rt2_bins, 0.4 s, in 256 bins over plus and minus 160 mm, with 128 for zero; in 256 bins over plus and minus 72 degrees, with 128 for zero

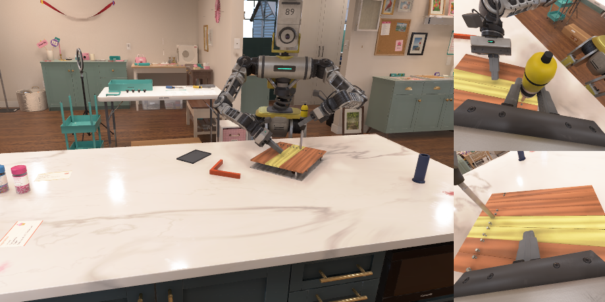R 545 -19 54, 16 80 -58, 98 -19 0, 0. L 471 80 170, -33 -70 -63, -90 43 0, 31. Base. Camera 1980 -114 559, -94 -10 -34, -11 99 2

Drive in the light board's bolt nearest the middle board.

0 128 128 128 128 128 128 254 128 128 127 128 128 128 205 128 128 128
